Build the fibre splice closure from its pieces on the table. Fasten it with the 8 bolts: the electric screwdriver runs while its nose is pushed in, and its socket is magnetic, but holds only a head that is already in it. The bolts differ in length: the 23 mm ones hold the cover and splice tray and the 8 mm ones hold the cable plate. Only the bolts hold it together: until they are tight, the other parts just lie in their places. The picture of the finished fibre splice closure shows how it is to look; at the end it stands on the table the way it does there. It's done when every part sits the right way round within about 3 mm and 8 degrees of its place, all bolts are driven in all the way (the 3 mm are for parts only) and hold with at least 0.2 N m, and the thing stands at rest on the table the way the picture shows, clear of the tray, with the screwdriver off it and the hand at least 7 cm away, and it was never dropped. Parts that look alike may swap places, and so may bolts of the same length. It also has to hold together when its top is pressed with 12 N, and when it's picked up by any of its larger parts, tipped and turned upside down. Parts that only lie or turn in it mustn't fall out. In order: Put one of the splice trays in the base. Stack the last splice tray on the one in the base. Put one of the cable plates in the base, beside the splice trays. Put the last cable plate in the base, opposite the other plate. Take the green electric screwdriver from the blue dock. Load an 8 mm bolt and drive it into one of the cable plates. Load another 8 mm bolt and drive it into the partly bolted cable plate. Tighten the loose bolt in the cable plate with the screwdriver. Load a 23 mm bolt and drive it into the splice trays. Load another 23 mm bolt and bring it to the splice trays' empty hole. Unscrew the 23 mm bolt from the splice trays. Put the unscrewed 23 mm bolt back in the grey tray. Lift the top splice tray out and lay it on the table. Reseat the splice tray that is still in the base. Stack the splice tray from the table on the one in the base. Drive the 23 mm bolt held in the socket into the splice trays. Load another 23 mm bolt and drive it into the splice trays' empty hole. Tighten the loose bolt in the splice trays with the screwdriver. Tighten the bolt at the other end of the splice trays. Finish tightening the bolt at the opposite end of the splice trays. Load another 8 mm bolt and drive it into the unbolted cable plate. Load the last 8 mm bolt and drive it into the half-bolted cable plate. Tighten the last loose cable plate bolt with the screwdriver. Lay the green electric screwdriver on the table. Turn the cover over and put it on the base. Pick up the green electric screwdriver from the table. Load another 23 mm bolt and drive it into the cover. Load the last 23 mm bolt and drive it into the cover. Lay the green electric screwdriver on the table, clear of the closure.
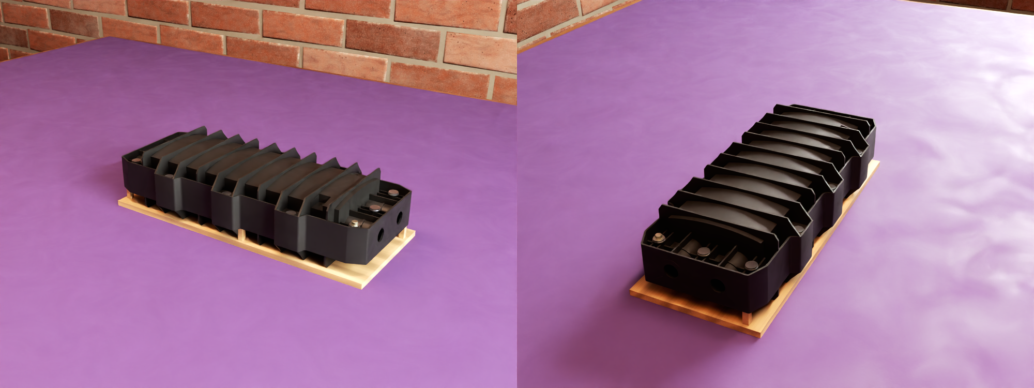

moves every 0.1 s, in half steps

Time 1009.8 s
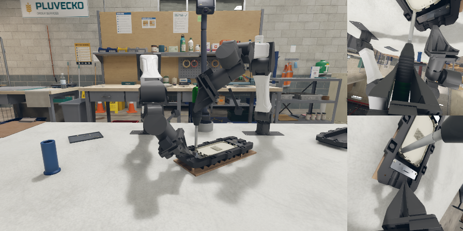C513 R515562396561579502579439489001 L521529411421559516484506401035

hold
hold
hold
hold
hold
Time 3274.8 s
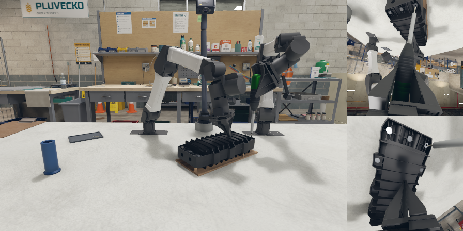C513 R557553421526595485588470464002 L577519426419558494509502400035

hold
hold
hold
hold
hold
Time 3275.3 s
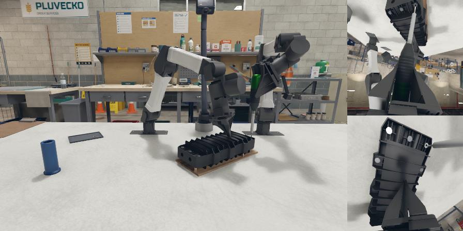C513 R557553421526595485588470464002 L577519426419558494509502400035

hold
hold
hold
hold
hold
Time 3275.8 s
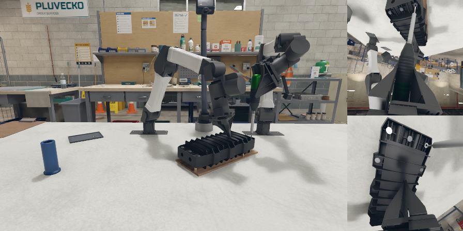C513 R557553421526595485588470464002 L577519426419558494509502400035

hold
hold
hold
hold
hold
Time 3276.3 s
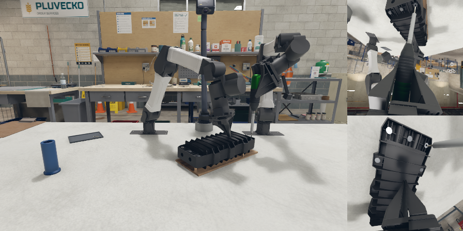C513 R557553421526595485588470464002 L577519426419558494509502400035

hold
hold
hold
hold
hold
